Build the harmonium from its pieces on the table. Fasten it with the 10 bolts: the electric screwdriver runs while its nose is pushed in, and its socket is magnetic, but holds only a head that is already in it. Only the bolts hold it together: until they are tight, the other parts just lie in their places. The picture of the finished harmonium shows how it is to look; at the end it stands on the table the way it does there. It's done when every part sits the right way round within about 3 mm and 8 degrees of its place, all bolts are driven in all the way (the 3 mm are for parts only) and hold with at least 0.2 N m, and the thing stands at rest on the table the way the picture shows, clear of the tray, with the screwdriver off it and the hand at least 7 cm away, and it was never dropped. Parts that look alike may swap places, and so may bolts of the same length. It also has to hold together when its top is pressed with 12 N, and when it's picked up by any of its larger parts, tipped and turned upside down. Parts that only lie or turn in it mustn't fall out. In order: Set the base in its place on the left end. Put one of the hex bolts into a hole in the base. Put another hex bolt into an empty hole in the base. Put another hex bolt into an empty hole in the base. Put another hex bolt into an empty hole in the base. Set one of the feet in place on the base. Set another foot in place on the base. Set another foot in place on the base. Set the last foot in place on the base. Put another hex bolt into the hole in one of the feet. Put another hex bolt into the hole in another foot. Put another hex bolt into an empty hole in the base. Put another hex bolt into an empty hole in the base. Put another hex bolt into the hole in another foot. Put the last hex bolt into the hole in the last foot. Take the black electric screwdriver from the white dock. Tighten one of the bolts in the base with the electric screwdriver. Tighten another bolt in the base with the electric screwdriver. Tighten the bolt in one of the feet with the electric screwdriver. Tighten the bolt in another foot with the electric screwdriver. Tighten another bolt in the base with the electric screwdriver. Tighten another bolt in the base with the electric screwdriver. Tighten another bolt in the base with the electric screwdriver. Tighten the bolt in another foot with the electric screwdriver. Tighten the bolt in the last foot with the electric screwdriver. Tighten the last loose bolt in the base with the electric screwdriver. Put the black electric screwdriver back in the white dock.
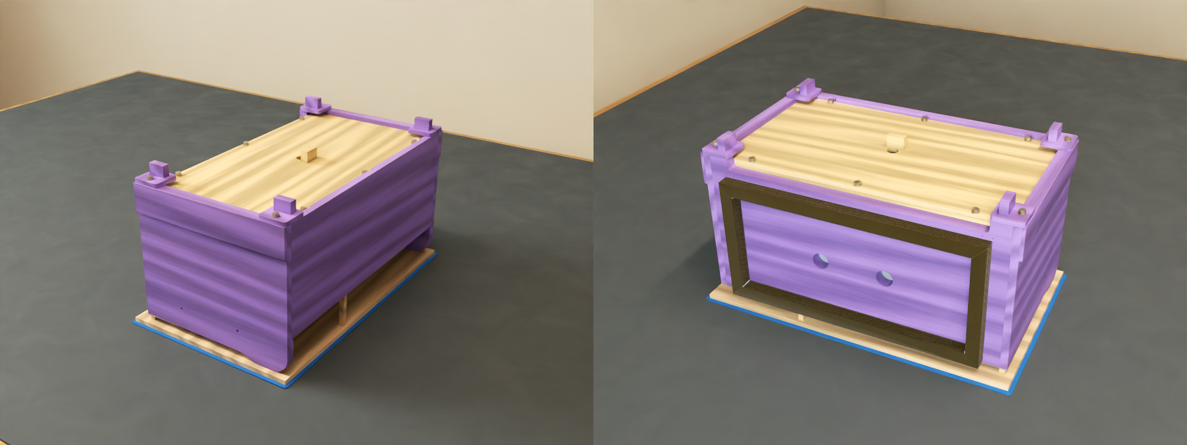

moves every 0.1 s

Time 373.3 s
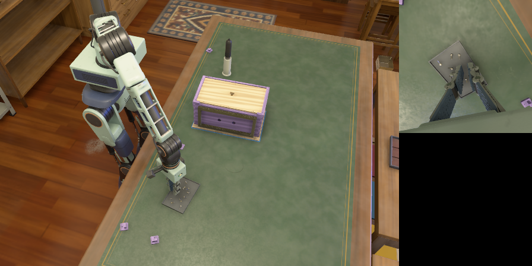C550 R471798427499600500429500570013e436658466

R508492504
R511495507500501500500
R512500508
R511506506
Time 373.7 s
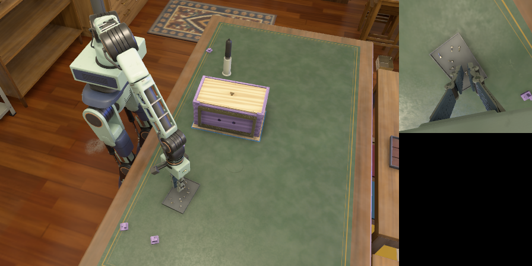C550 R475796430500600500430500571013e439656468

R508511504
R504510502
R501506499499500500500
R500503499
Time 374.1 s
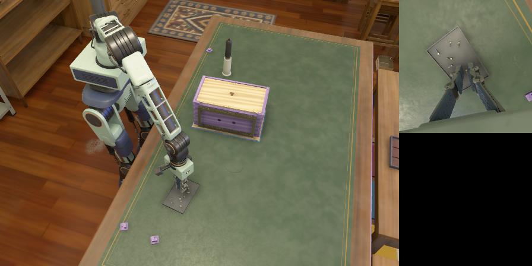C550 R477799431499600500430500571013e441659468

R500501500
hold
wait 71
R500501500
R500503499
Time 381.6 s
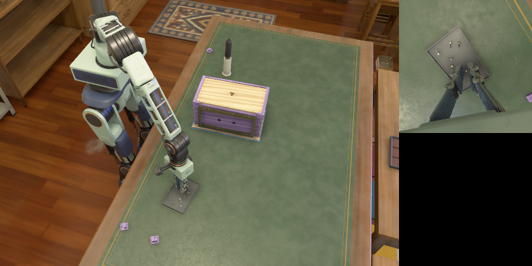C550 R477800431499600499430500571013e442659468

R501505499
R501507499
R501506499
R500504500
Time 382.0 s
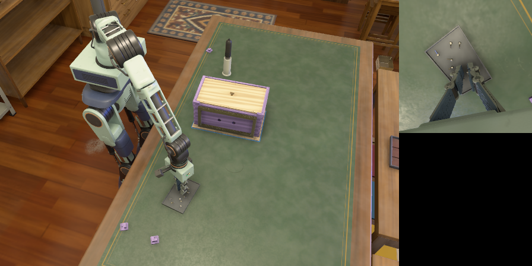C550 R478802430499600499430500571013e442662467

R500502500
hold
hold
hold
hold
hold
hold
hold
R500501500
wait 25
R501501501
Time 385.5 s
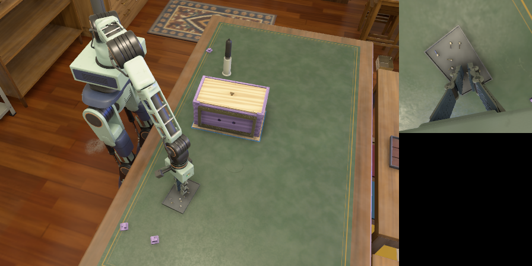C550 R478803430499600499430500571013e442662467

hold
hold
R500501501500499500493
R500501501500499500493
R501501500500500500492
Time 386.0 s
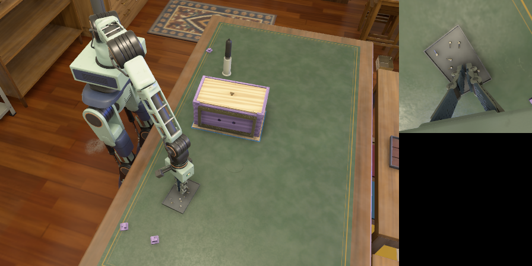C550 R478803430499600499429500570007e443662467

hold
hold
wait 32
R500500500
R500497500
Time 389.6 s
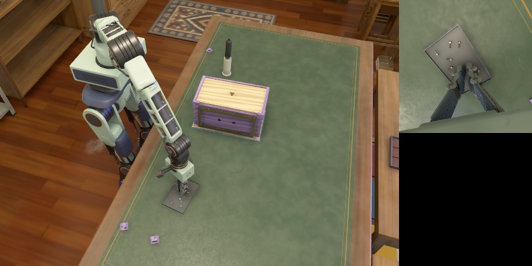C550 R478803431499600499429500571006e443662467

R500492500
R501484501498499500500
R504475503495497500500
R507466505492495500500
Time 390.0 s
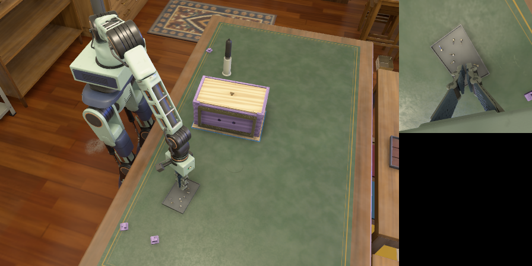C550 R479794431500600494427504568006e443655470

R510461508489494501500
R515460512487492502500
R518462516486491503500
R521465522486492503500
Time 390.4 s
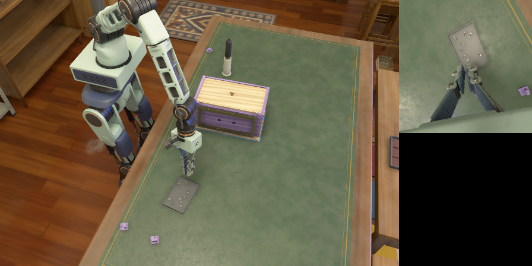C550 R485779436500597477420514558006e452638488

R523469527486492503500
R528474529485492504500
R531479530485493504500e536495569
R531483531486493505500
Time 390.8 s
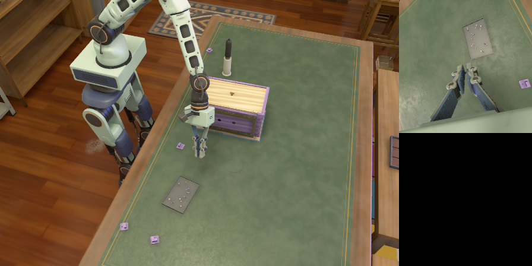C550 R498766450500589454412522543006e467631517

R532485533486492505500
R533485534485493505500
R534486535484493505500
R534488535485493506500
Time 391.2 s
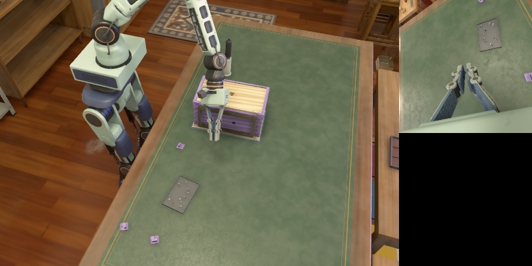C550 R512759466499576436407523527006e476635545

R534491536485493506500
R534493535485493506500e511525546
R533494533485494507500
R532495532485495507500
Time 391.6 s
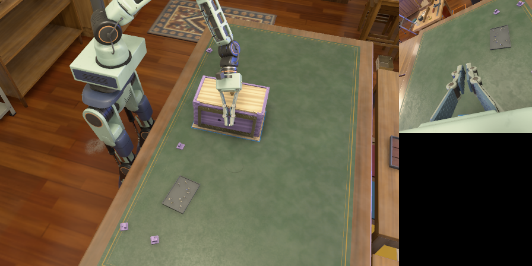C550 R527755481499560420403518514006e481644564

R533497534485495507500
R534499536485495508500
R534501535486495508500
R534504534486495508500
